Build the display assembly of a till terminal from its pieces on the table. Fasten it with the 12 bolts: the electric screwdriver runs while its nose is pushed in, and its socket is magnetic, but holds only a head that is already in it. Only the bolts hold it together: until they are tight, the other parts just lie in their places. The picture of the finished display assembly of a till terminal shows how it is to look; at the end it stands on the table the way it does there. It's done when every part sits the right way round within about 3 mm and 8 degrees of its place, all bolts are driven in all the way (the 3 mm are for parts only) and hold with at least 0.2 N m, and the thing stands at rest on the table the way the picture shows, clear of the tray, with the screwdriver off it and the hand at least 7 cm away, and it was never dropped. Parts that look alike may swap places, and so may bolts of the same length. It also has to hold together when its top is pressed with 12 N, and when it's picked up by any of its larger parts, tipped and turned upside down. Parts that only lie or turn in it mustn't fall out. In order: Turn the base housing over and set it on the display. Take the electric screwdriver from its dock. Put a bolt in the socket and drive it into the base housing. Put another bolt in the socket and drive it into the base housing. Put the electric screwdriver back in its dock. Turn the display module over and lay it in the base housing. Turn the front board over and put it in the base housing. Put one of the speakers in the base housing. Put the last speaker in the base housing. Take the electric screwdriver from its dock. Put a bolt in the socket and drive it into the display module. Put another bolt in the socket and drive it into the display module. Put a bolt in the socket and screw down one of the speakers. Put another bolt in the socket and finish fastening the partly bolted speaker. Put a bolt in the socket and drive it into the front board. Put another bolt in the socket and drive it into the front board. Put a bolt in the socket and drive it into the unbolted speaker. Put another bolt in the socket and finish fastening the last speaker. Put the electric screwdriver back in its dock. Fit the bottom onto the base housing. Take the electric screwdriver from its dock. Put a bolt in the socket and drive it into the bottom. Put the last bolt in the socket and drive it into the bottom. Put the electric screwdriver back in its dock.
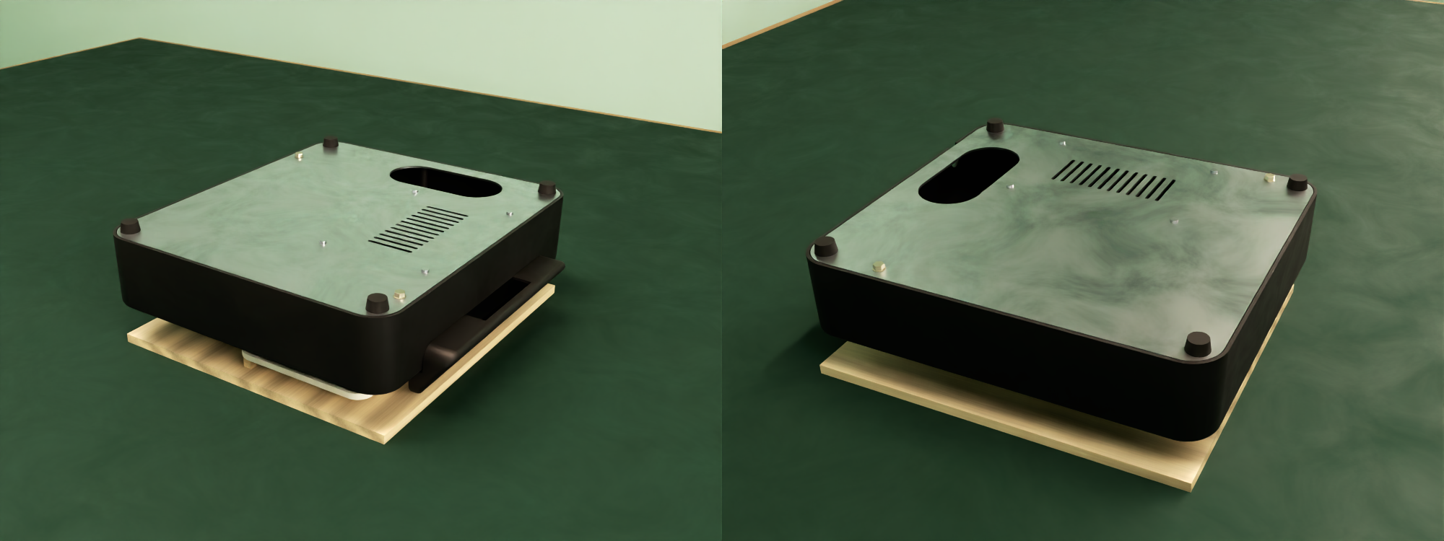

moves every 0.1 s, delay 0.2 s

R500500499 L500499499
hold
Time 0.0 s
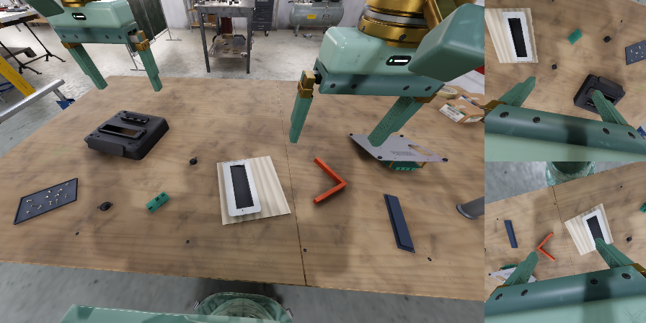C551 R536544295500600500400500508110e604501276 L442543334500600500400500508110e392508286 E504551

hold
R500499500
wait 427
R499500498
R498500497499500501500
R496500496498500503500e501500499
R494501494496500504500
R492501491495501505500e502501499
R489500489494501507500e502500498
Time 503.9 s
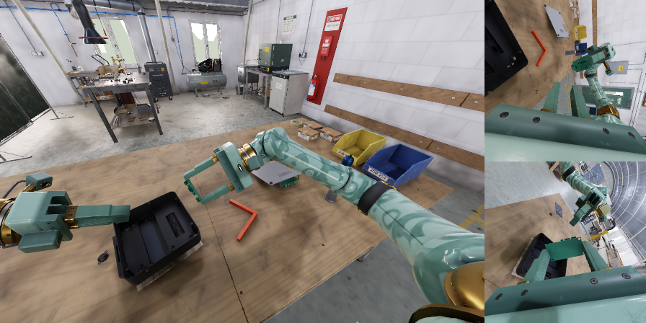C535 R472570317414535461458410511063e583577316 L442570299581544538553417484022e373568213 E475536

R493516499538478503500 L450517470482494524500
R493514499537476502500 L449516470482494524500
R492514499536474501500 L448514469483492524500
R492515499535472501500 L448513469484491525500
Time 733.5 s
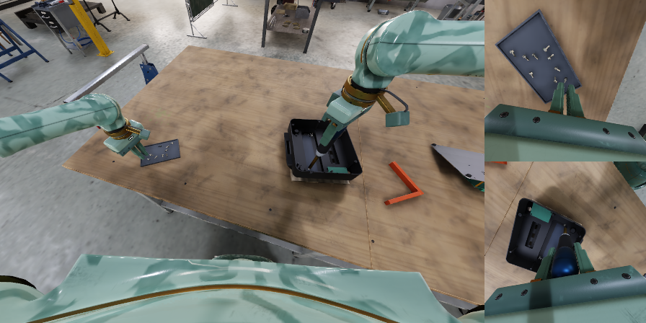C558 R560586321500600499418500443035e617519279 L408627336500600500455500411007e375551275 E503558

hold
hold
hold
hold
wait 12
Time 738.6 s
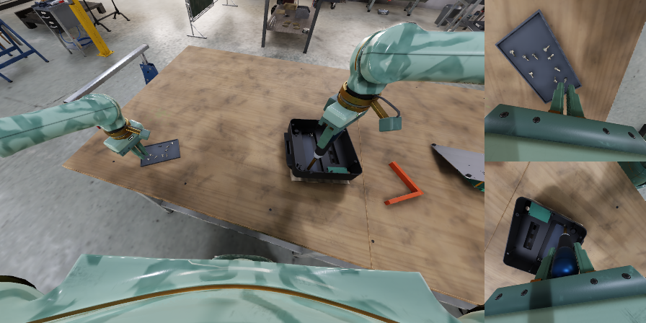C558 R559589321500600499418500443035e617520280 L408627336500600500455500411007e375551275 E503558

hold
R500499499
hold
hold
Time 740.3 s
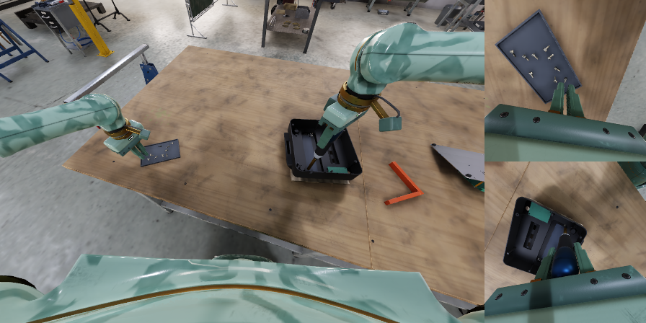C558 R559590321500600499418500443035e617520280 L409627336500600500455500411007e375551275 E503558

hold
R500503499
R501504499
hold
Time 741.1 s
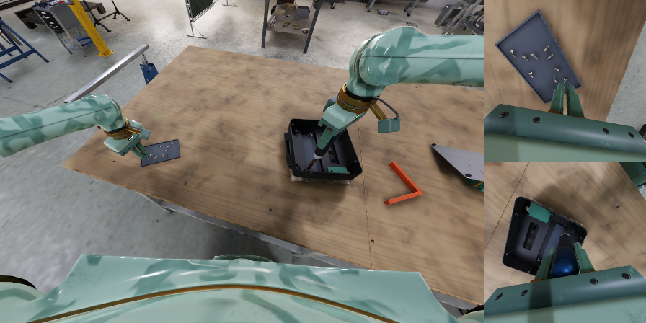C558 R559590321500600499418500443035e617521280 L409628336500600500455500411007e375551275 E503558

hold
hold
R501504500
hold
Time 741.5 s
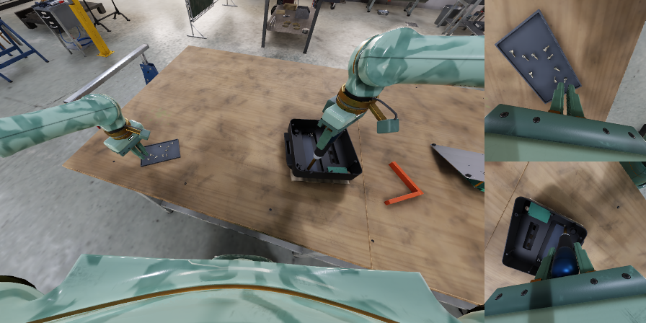C558 R559591321500600499418500443035e617521280 L409628336500600500455500411007e375551275 E503558

R500504499
R500504499
hold
hold
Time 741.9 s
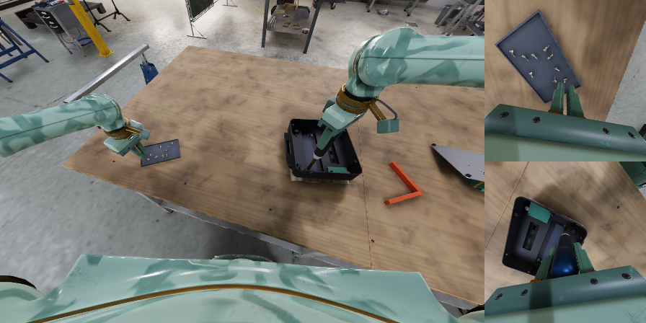C558 R559591321500600499418500443035e617521280 L409627336500600500455500411007e375551275 E503558

Re504513499
hold
R501505500
hold
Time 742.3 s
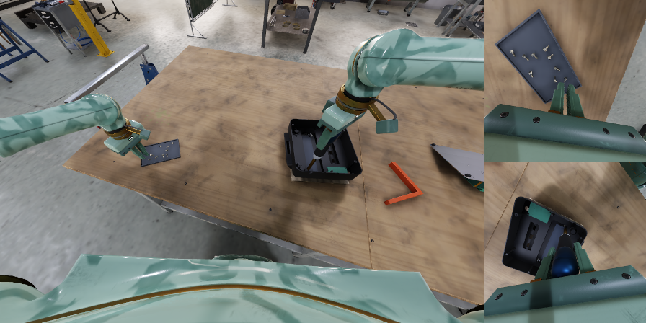C558 R559591321501600499418500443035e617523280 L409628336500600500455500411007e376551275 E503558

hold
hold
hold
hold
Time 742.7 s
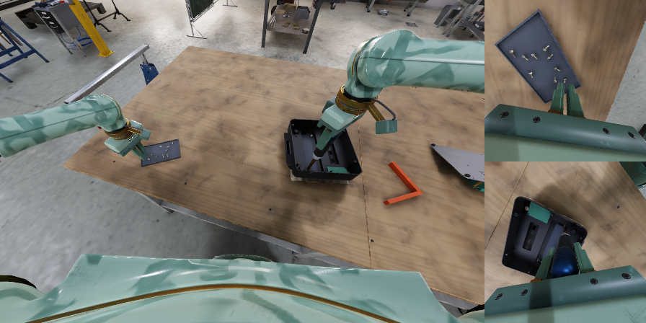C558 R559592321500600499418500443035e617525280 L409628336500600500455500411007e376551275 E503558

R500505499
hold
hold
hold
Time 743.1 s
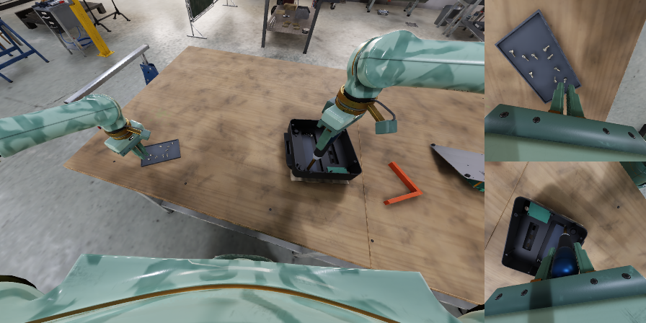C558 R559592321500600499418500443035e617525280 L409628336500600500455500411007e376551276 E503558

hold
hold
hold
hold
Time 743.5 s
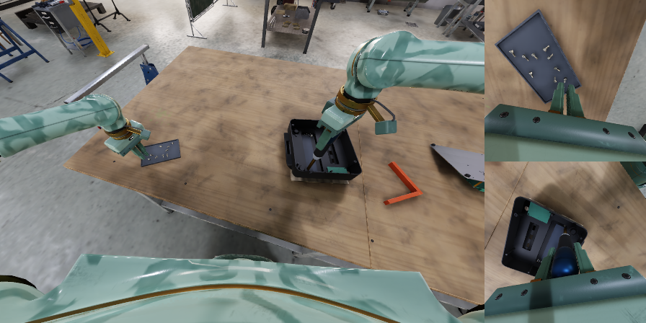C558 R559592321500600499418500443035e617525280 L409628336500600500455500411007e376551275 E503558

hold
R500505500
hold
hold
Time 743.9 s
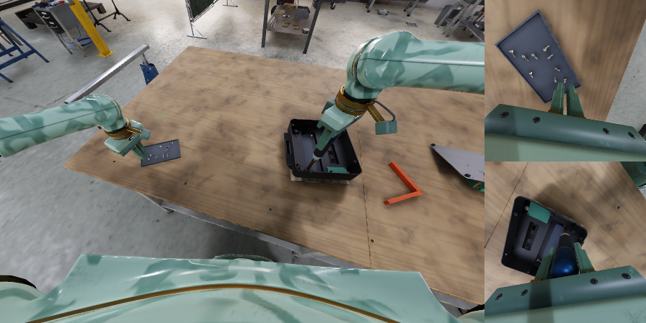C558 R559592321500600499419500442035e617525280 L409628336500600500455500411007e376551275 E503558

hold
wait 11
L500501500500498500500
L500504500500493500500
L501505500500490500500
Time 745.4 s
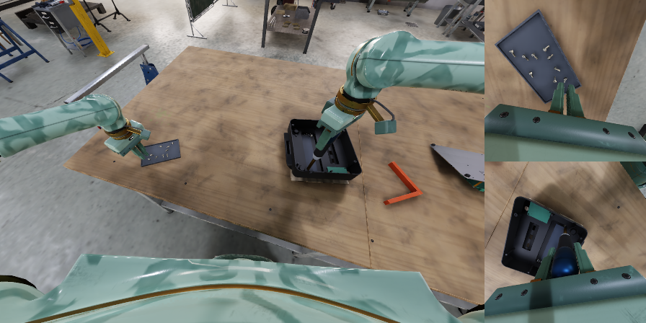C558 R559592322501600499418500443035e617525280 L409628336500600500455500411007e376551276 E503558

L501505500500490500500
L500505500500492500500
L499506500
L499507500
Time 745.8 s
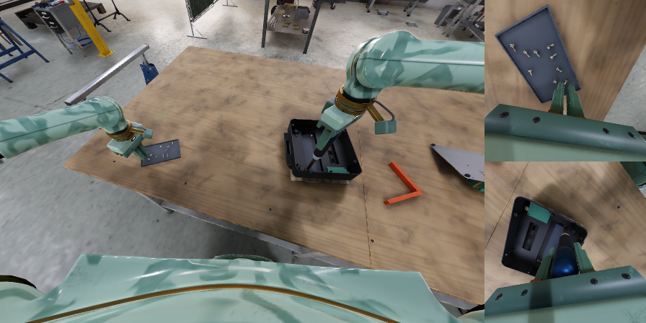C558 R559592322501600499418500443035e617525280 L409630336500600500467500405007e376552276 E503558

L500506500
L500505500
L500503500
hold
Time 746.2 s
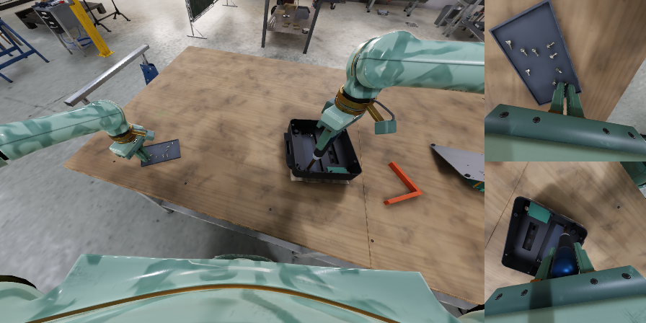C558 R559592322501600499418500443035e617525280 L408633336500600500469500405007e376553276 E503558

hold
hold
hold
hold
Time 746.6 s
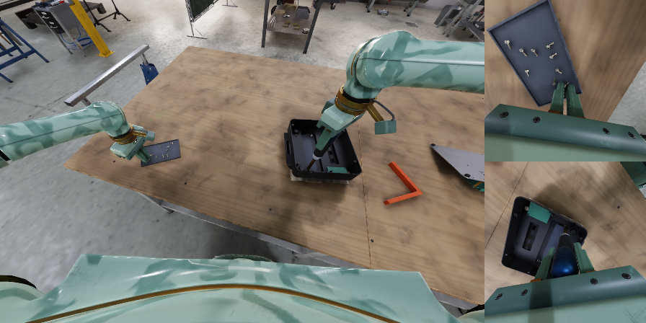C558 R559592322501600499418500443035e617525280 L408633336500600500469500405007e377553276 E503558

hold
hold
L500500500500500500497
hold
L500500500500500500505
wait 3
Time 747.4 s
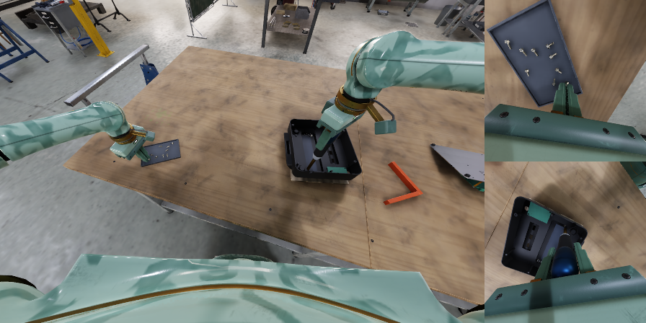C558 R559592322501600499418500443035e617525280 L408633336500600500469500405003e376553276 E503558

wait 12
L501500501500500500495
hold
hold
L500500500
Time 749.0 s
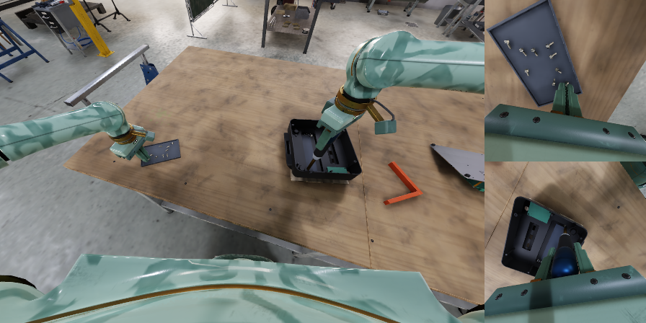C558 R559592322501600499418500443035e617525280 L408633336500600500469500405002e377553276 E503558

hold
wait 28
L500498500
L501494500
R501505499 L501486500500501500500
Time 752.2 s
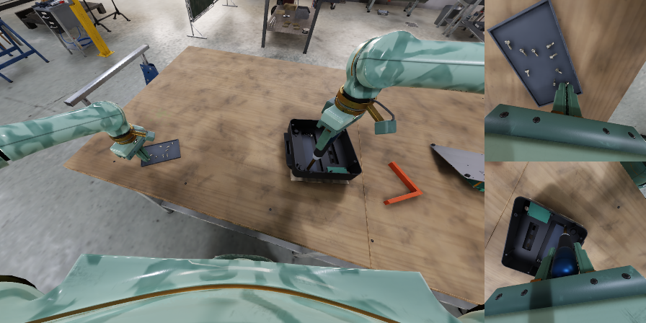C558 R559592322501600499418500443035e617525280 L408633336500600500469500405002e377553276 E503558

L502479500500503500500
L507475500501509498500
L514474500503517497500
L523480500505527495500
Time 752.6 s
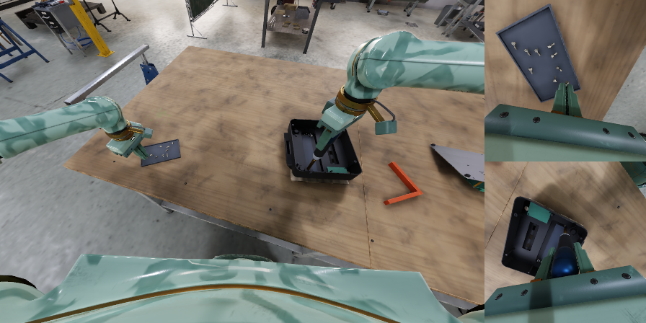C558 R559592321500600499418500443035e618525280 L409628336500600501467501406002e375551275 E503558

L533490499506536494500
L538496500508541494500
L539497500510542494500
L538496499511542495500
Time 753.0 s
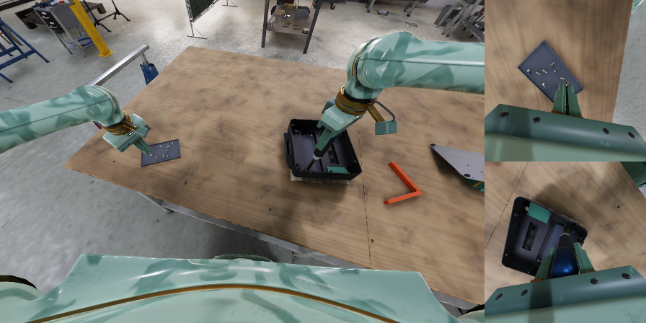C558 R559592321500600499418500443035e618525280 L418620336508600506435510425002e374549274 E503558

L536496499512542496500
L536497499514541496500
L537497499516541496500
L538496498517541498500
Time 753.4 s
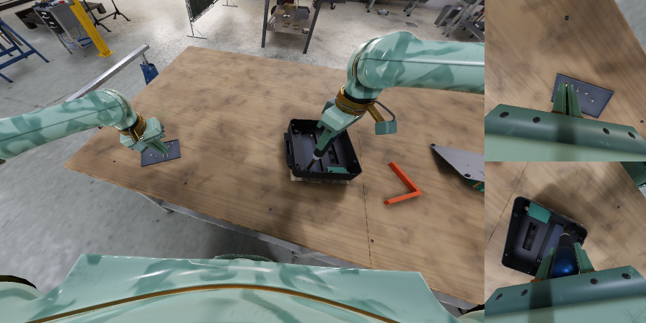C558 R559592321500600499418500443035e618525280 L434618335521597512405523479002e376552275 E503558

L539494498518540499500
L539495498519539499500e505506507
L537496498521539499500
L536496499522538500500
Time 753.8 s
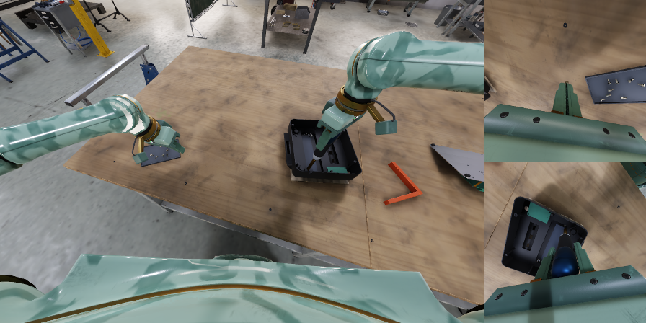C558 R559592321500600499418500443035e618525280 L450617335534592519412523542002e378556277 E503558

L536494499524537501500
L537495499525536502500
L538495500526535502500
L537496499527534503500
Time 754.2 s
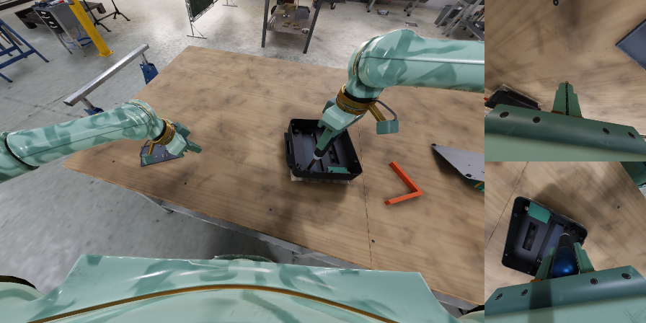C558 R559591321500600499418500443035e618525280 L466614333546585525450502587002e381559279 E503558

L536495497529533504500
L536495497530532504500
L536495498530531505500
L536494499531530505500
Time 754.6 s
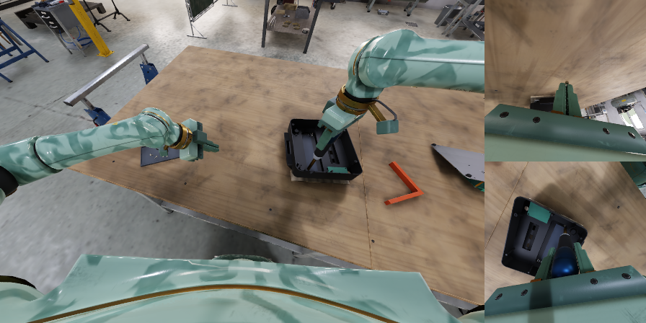C558 R559591321500600499418500443035e618525280 L482612333557576531499463593002e386564283 E503558

L536493500533529506500
L536494500534528506500
L535495498534526507500
L535495498535525507500
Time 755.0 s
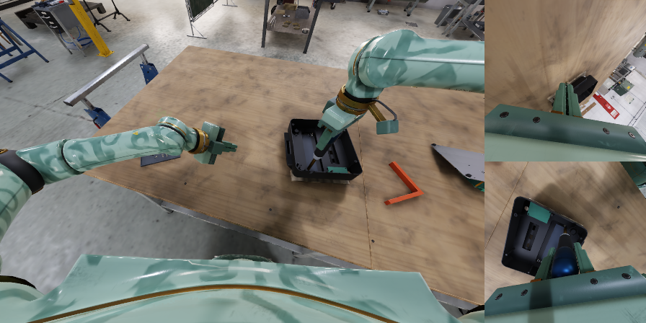C558 R559591321500600499418500443035e618525280 L497610332567565535539429558002e393569287 E503558

L536495499536524508500
L536494499537522508500
L536493498538521508500
L535493498539519509500
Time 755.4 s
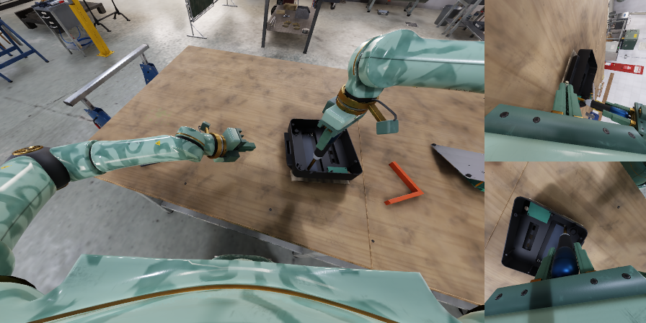C558 R559591321500600499418500443035e618525280 L512608332575553539559419498002e401572291 E503558

L536494499539518509500
L536495499539516509500
L535496499539514509500
L533500500535512508500
